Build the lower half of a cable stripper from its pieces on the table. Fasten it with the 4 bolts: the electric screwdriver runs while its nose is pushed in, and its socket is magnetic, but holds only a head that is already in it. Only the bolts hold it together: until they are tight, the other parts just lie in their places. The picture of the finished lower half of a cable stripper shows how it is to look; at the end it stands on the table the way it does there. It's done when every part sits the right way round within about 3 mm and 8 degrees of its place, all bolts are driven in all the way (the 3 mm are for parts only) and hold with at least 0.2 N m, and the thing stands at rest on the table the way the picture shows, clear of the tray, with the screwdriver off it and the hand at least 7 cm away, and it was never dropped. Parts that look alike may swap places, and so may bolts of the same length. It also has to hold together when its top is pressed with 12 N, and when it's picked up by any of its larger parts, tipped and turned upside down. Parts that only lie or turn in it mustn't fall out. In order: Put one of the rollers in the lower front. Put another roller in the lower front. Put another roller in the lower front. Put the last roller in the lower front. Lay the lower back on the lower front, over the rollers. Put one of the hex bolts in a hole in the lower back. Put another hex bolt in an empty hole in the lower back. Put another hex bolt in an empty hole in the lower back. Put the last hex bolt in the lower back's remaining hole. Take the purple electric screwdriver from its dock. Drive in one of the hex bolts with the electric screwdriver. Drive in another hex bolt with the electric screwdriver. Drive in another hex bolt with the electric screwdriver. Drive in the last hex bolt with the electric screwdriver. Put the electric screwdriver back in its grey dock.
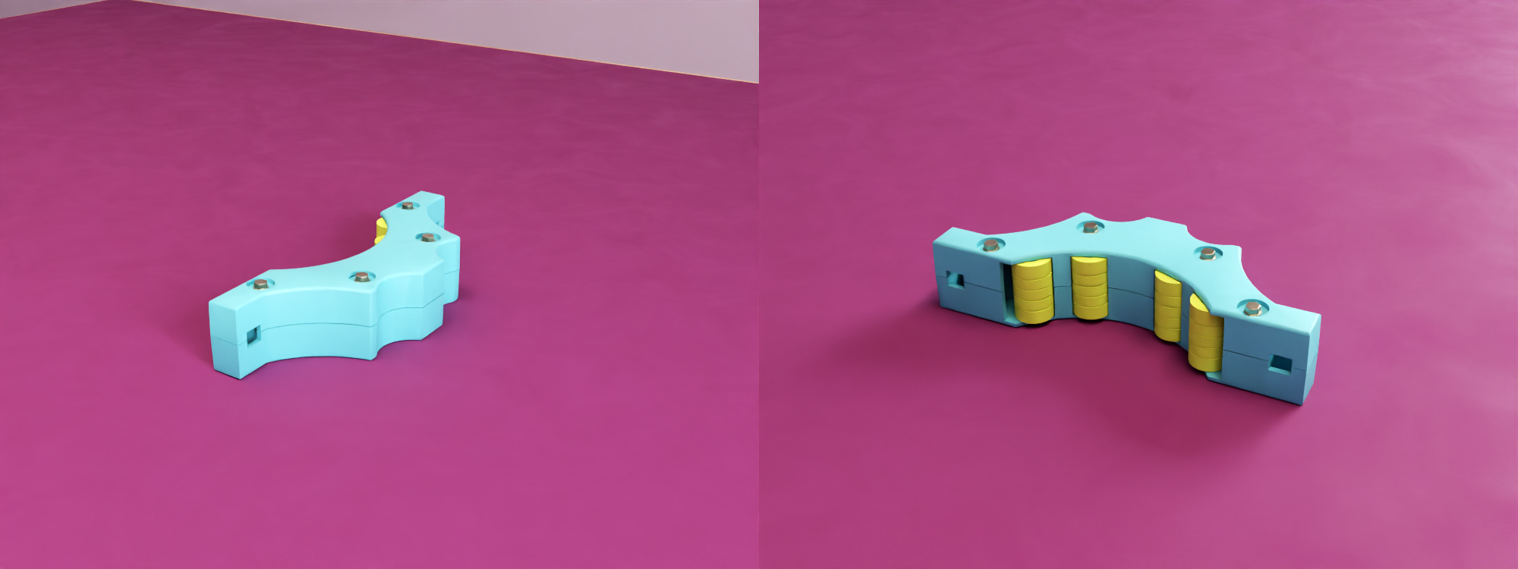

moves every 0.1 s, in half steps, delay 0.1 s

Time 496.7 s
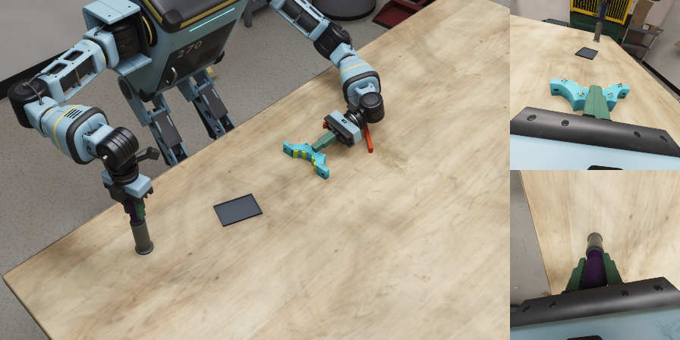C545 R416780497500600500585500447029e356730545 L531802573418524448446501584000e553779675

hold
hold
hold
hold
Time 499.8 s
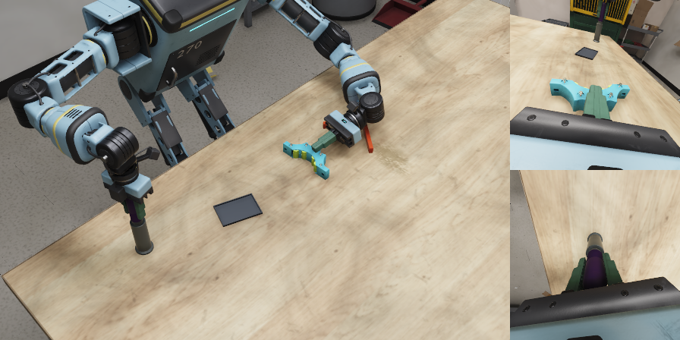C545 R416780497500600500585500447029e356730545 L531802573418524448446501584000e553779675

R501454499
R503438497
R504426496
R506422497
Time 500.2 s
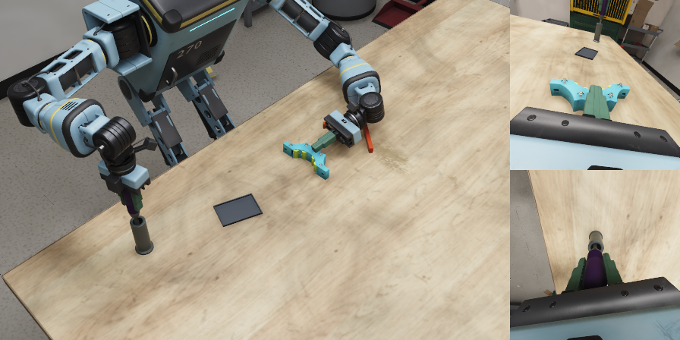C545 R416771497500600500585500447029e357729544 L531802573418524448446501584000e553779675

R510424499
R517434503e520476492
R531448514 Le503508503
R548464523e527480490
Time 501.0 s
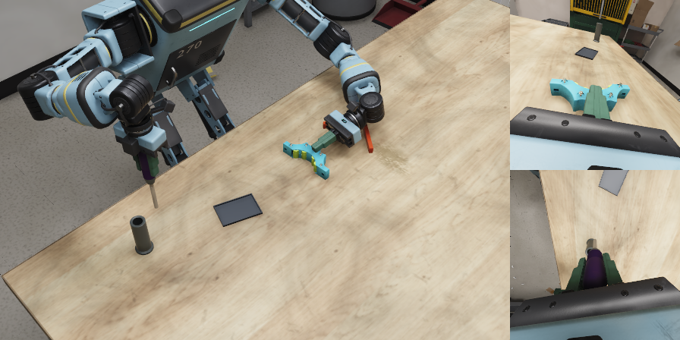C545 R433750505500600500585500447029e370721539 L531802573418524448446501584000e553779675

R583514539e548490486
R586512539500500500500 Le501508504
R589510542e561490488
R587508543
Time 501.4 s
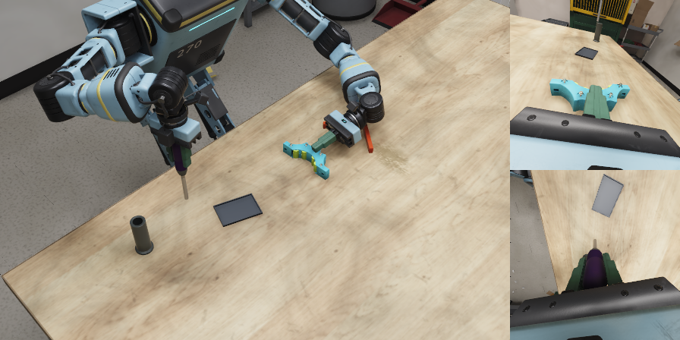C545 R449753513500600500585500447029e379720537 L531802573418524448446502584000e553779675

R585504540
R582510537
R583506536e569490499
R585504540
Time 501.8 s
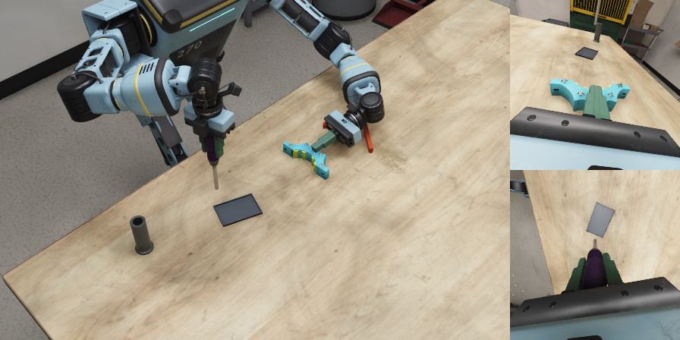C545 R467755523499600500585501447029e394719535 L531802573418524448446501584000e553779675

R583508545
R583510545
R582512543e573494512
R580510542 Le499502501
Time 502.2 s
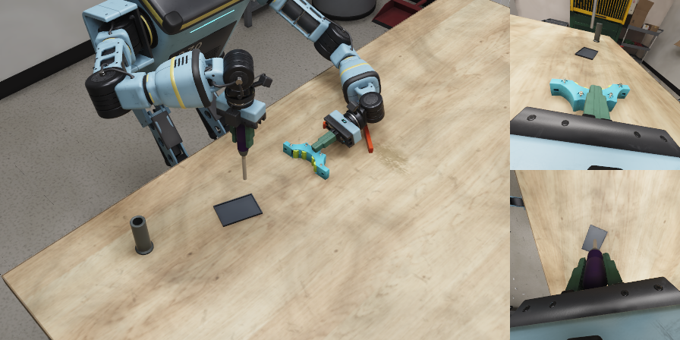C545 R485756532499600500585501447029e410717536 L531802573418524448446501584000e554780675

R579512540e572498519
R579518540 L499532504e501508504
R583510539e575496530
R583516542 L500530506
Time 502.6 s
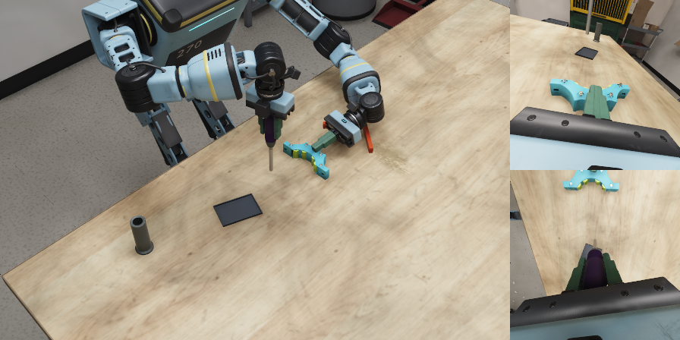C545 R503758542500600500585500447029e427717540 L531802573418524448446502584000e553779675

R589504542
R583512542
R573512535
R559510526
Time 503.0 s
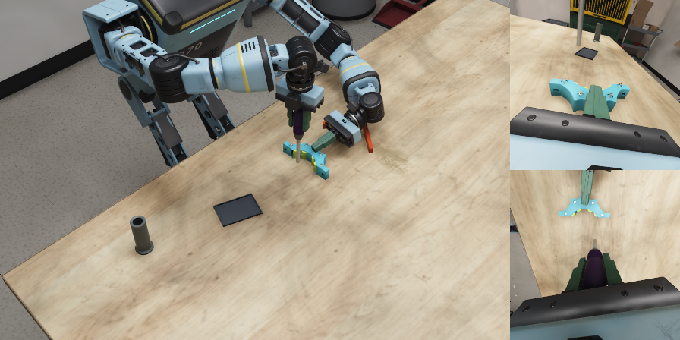C545 R521761551499600500585501447029e445718549 L531802573418524448446501584000e554780676

R541506519
R525502512e520494520
hold
hold
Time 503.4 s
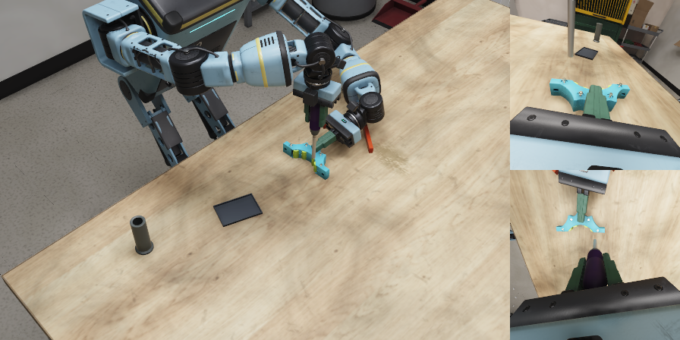C545 R530762556500600500585500447029e454718557 L531802574418524448446501584000e554779675

hold
hold
hold
hold
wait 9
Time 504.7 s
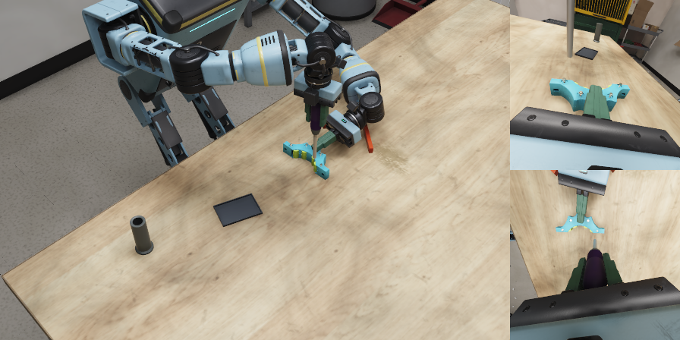C545 R530762556500600500585500447029e454718557 L531802574418524448446501584000e554779675

R503502500
R508504500
R514508503
R517514506
R518518507501500499500
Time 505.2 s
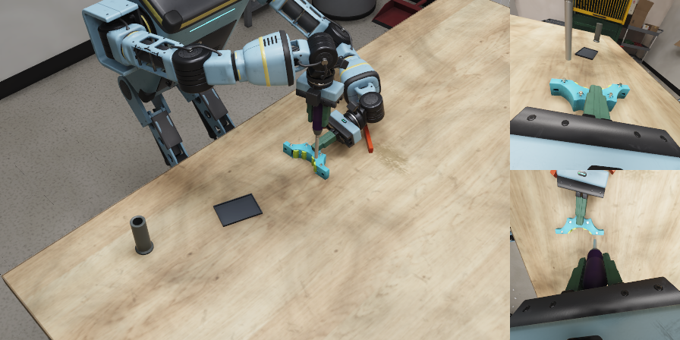C545 R532764557500600500585500447029e456718558 L531802574418524448446501584000e554779675

R514520506
R513518502
R508514500
R506510500
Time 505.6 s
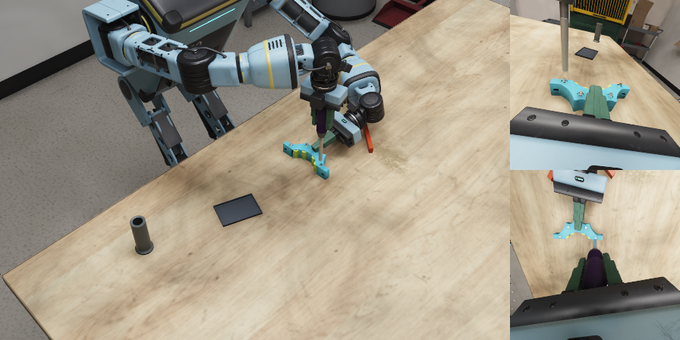C545 R535768558500600500584500446029e458721560 L531802574418524448446501584000e554779675

R504506499
hold
R501502499
hold
hold
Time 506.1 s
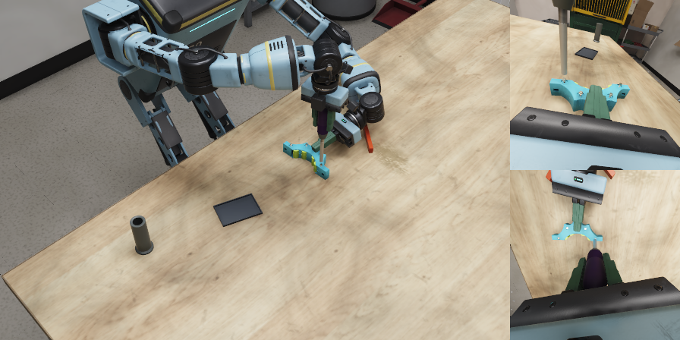C545 R535769558500600500585500447029e458721560 L531802574418524448446501584000e554779675

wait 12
R501504499
R501508499
R501512499
R501510499
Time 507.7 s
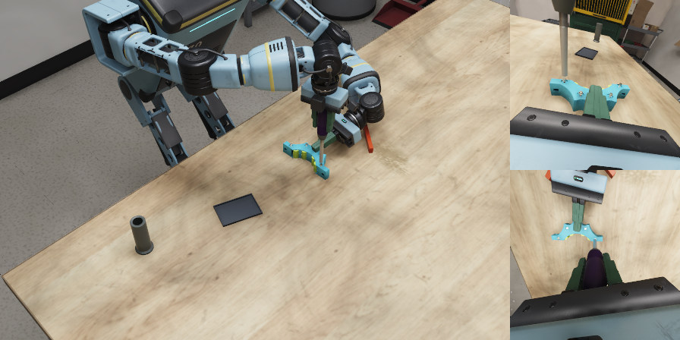C545 R535770559500600500585500447029e458722560 L531802574418524448446501584000e554779675

R503510497
R503510497
R501512499
R501516499
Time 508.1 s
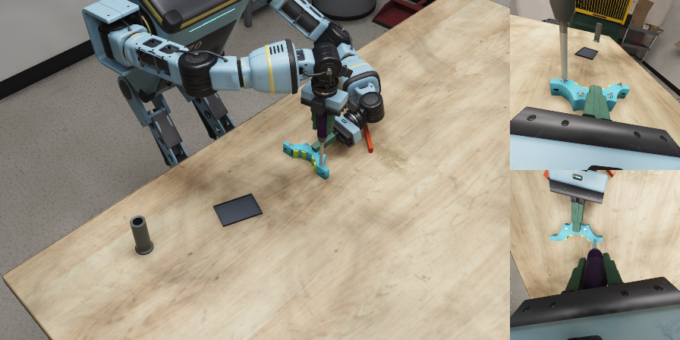C545 R535772559500600500585500447029e458723560 L531802574418524448446501584000e554779675

hold
R503512497
R501512499
R501512499
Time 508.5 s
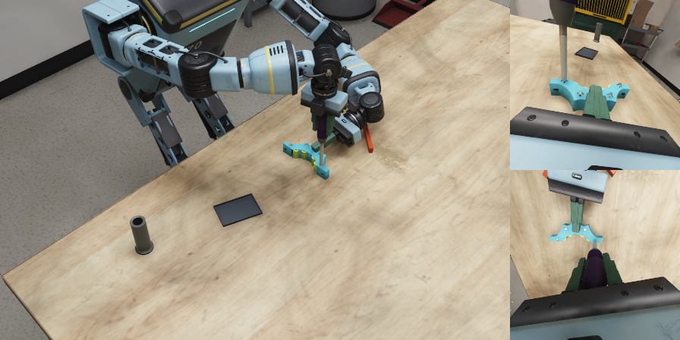C545 R535772559500600500585500447029e458724560 L531802574418524448446501584000e554779675

R501514499
R503514497
R501514499
R501514499
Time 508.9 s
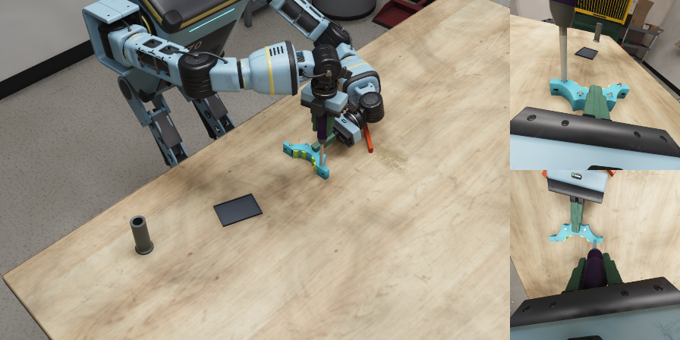C545 R535773559501600500585500447029e458724560 L531802574418524448446501584000e554779675

R501516499
hold
hold
R501516499
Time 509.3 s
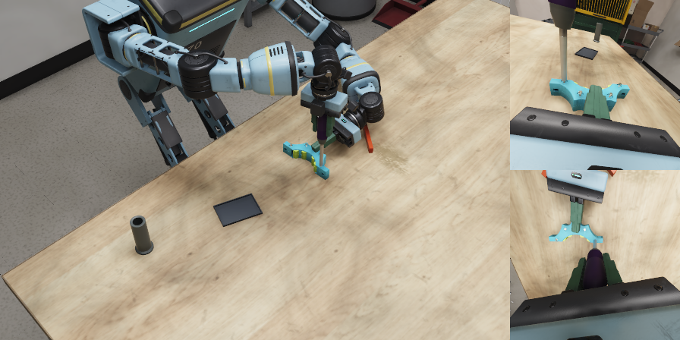C545 R535773559501600500585499447029e458724559 L531802574418524448446501584000e554779675

hold
hold
R503516497
hold
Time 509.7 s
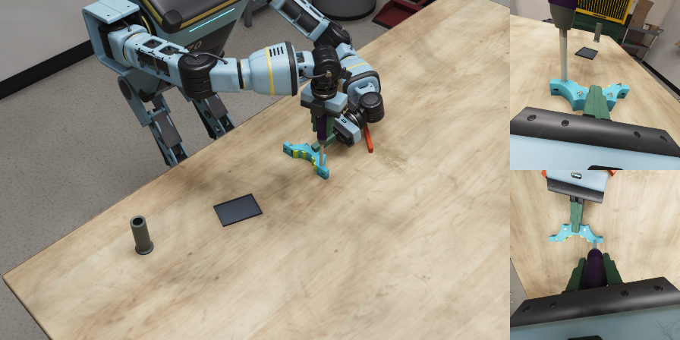C545 R535773559501600500585499447029e458724559 L531802574418524448446501584000e554779675

R501516499
R501516499
hold
R501518499
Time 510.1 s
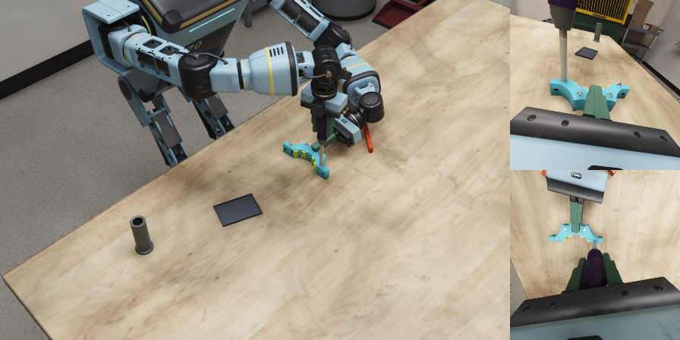C545 R535774559501600500585499447029e458724560 L531802574418524448446501584000e554779675

hold
hold
hold
hold
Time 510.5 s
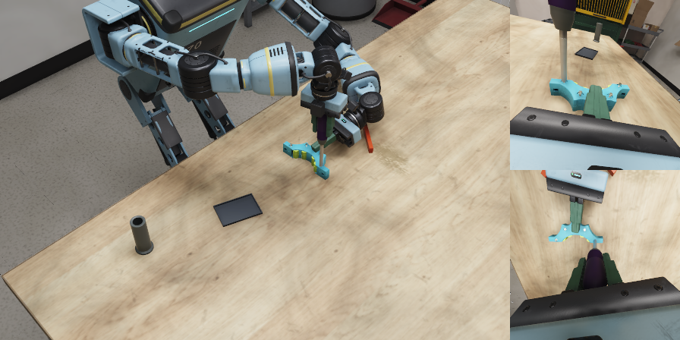C545 R535774559501600500585499447029e458724559 L531802574418524448446501584000e554779675

hold
hold
hold
R503516497
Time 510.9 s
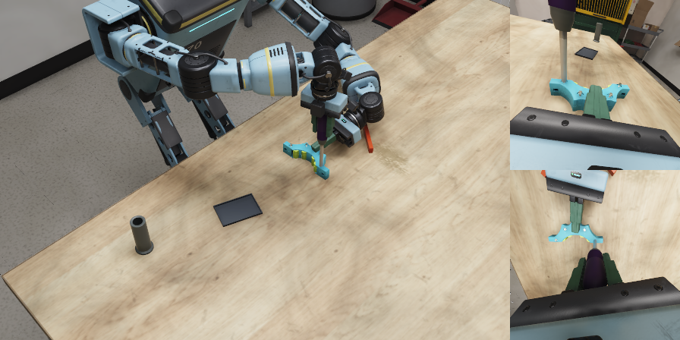C545 R535774559501600500585499447029e458724559 L531802574418524448446501584000e554779675

hold
R501518499
hold
hold
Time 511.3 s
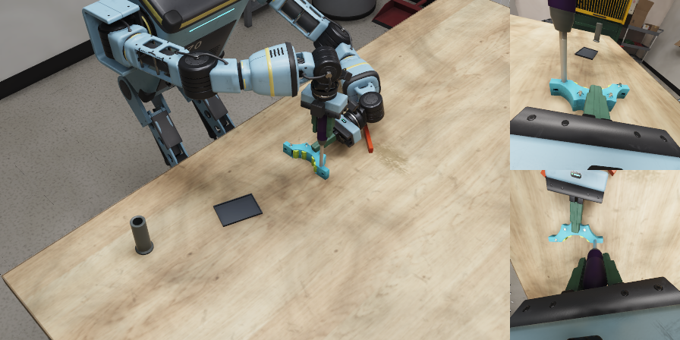C545 R535774559501600500585499447029e458725560 L531802574418524448446501584000e554779675

hold
hold
hold
hold
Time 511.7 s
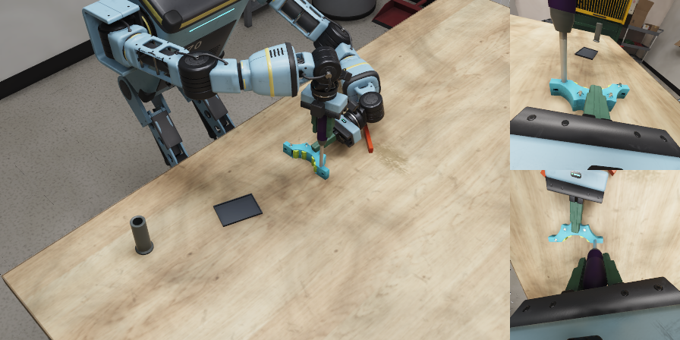C545 R535774559501600500585499447029e458725559 L531802574418524448446501584000e554779675

R501518499
hold
hold
hold
